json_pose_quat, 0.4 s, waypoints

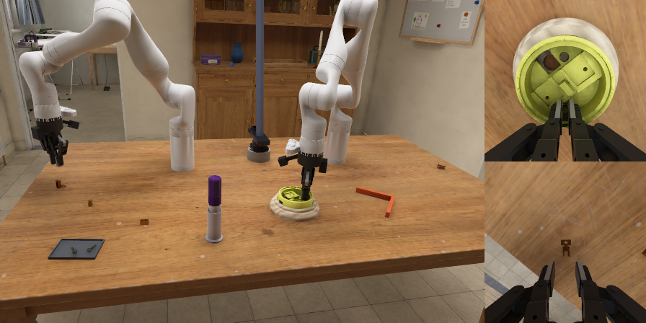R 184 -752 108, 0 0 -100, 68 74 0, 28. L 442 42 64, 0 0 -100, -91 42 0, 7. Camera 1357 -371 578, -90 20 -39, 20 98 4
{"right": {"position": [0.184, -0.752, 0.108], "rotation": [0.001, -0.363, -0.932, 0.002], "gripper": 0.028}, "left": {"position": [0.442, 0.042, 0.064], "rotation": [0.000, 0.538, -0.843, -0.002], "gripper": 0.007}}

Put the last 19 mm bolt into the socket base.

{"left": {"gripper": 0.021}}
